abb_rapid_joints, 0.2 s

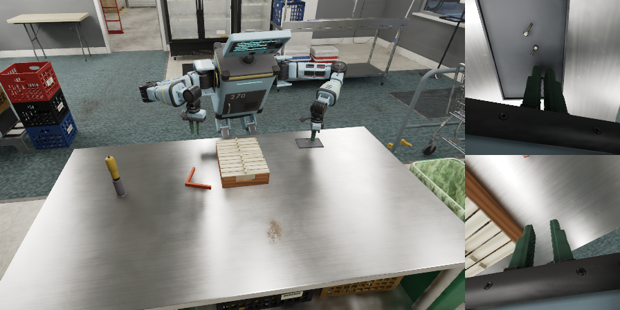R joints 116 76 -72 123 -85 101 -104, 409 -369 939, 1 -1 -100, -49 -87 0, 22. L joints 135 65 -125 120 -96 68 -62, 425 331 784, 0 0 -100, -90 44 0, 6. Torso joints 354. Base. Camera 1619 -505 1681, -77 21 -60, 27 96 0
T_ROB_R: MoveAbsJ [115.5,76.1,-72.2,122.9,-84.5,101.3,-103.7], vmax, fine, tool0;
T_ROB_R: g_MoveTo 21.8;
T_ROB_L: MoveAbsJ [134.9,65.4,-124.6,120.2,-96.2,68.1,-62.1], vmax, fine, tool0;
T_ROB_L: g_MoveTo 6.1;
Set_torso [354.2];
Set_base [0.0,0.0,0.0];

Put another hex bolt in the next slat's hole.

T_ROB_L: MoveAbsJ [138.1,66.8,-122.1,121.3,-92.8,72.6,-63.2], vmax, fine, tool0;
T_ROB_L: g_MoveTo 0.0;
Set_base [0.1,0.0,0.0];
